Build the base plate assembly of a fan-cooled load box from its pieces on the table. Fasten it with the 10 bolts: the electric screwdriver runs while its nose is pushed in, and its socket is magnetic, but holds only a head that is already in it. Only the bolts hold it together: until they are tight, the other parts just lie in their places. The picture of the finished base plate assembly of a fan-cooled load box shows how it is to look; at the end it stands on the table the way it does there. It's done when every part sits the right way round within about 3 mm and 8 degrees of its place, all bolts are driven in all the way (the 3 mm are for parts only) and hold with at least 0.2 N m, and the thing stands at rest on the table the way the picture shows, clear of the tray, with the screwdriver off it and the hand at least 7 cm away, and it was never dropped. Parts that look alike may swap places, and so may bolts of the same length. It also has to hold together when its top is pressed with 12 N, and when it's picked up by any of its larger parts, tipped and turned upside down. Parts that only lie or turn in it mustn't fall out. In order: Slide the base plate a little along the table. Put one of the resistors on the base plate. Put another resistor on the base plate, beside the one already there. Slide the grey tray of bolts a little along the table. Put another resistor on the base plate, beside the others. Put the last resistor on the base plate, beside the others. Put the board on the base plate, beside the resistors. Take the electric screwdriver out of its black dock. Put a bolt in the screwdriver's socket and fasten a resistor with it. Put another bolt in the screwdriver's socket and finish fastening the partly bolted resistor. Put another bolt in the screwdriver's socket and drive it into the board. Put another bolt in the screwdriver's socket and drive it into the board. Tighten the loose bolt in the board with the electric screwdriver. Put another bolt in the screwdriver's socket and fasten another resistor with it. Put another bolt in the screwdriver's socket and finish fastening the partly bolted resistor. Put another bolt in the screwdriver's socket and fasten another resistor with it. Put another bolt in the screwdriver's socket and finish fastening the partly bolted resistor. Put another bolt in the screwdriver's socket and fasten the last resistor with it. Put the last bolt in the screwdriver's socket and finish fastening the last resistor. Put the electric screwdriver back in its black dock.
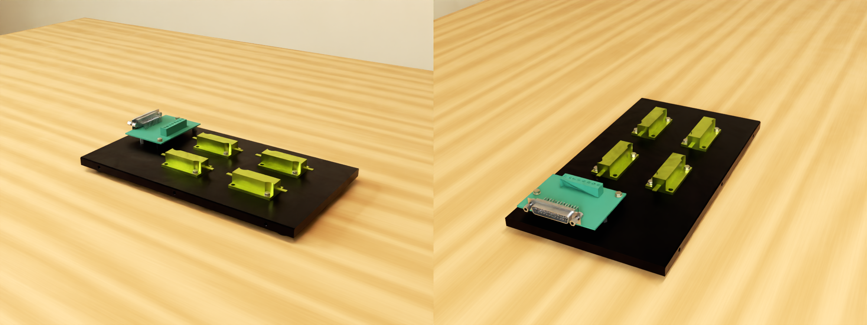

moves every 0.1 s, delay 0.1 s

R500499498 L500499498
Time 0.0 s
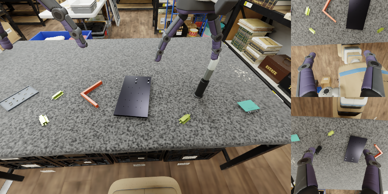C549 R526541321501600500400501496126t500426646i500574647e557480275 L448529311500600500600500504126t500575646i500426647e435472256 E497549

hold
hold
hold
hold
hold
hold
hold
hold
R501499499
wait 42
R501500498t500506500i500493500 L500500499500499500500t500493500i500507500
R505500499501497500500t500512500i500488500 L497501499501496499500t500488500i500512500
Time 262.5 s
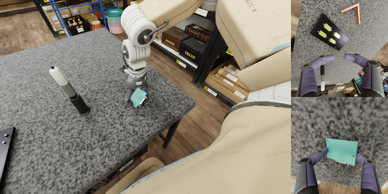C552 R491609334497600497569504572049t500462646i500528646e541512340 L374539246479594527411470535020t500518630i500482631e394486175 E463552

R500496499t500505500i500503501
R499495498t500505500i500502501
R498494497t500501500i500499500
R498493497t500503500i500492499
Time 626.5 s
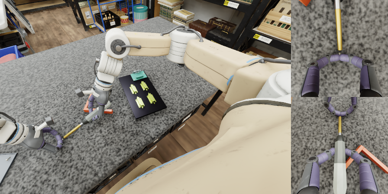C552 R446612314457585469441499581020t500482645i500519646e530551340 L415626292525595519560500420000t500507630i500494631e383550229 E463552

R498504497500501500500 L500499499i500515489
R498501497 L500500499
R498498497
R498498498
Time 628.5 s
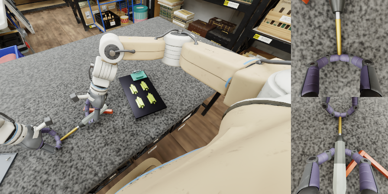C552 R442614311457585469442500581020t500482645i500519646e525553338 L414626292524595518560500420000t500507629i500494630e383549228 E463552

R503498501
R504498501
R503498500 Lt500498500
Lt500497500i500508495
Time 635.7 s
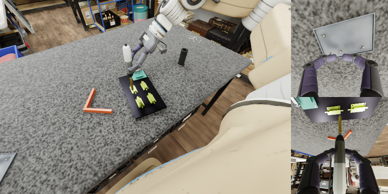C552 R485578350436574480525496403020t500482645i500519646e581527341 L360619267501600500486500401011t500514630i500486631e377528218 E463552

hold
hold
hold
R500498499
hold
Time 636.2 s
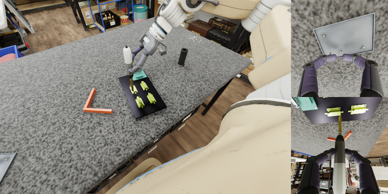C552 R485579350436574481526497403020t500482645i500519646e581528341 L360619267501600500486500401011t500514630i500486631e377528218 E463552

hold
hold
hold
hold
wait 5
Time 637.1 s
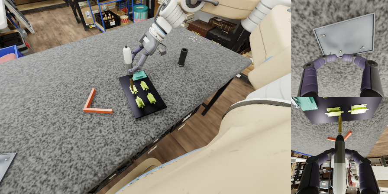C552 R485579350436574481526497403020t500482645i500519646e581528341 L360619267501600500486500401011t500514630i500486631e377528218 E463552

hold
hold
hold
hold
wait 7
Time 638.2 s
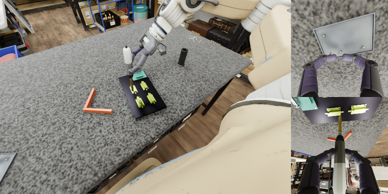C552 R485579350436574481526497403020t500482645i500519646e581528341 L360619267501600500486500401011t500514630i500486631e377528218 E463552

hold
hold
hold
hold
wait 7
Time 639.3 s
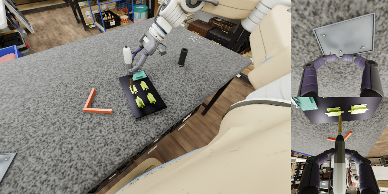C552 R485579350436574481526497403020t500482645i500519646e581528341 L360619267501600500486500401011t500514630i500486631e377528218 E463552

hold
hold
hold
hold
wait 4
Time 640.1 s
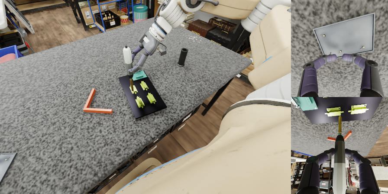C552 R485579350436574481526497403020t500482645i500519646e581528341 L360619267501600500486500401011t500514630i500486631e377528218 E463552

hold
hold
hold
hold
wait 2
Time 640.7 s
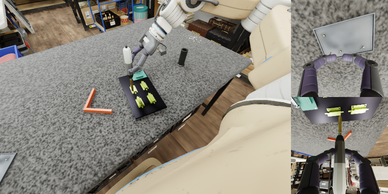C552 R485579350436574481526497403020t500482645i500519646e581528341 L360619267501600500486500401011t500514630i500486631e377528218 E463552

hold
hold
hold
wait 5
R500498499
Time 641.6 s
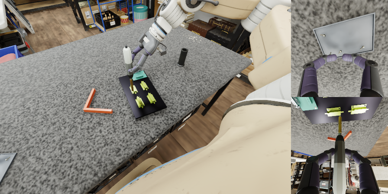C552 R485579350436574481526497403020t500482645i500519646e581528341 L360619267501600500486500401011t500514630i500486631e377528218 E463552

R499498500
R498499500
hold
hold
R501499499
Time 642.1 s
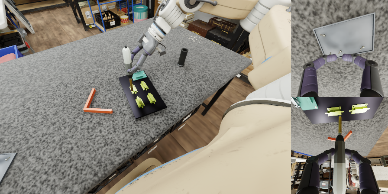C552 R485580350436574481526497403020t500482645i500519646e580528341 L360619267501600500486500401011t500514630i500486631e377528218 E463552

R501500499
R501501499
R500501499
R500501498
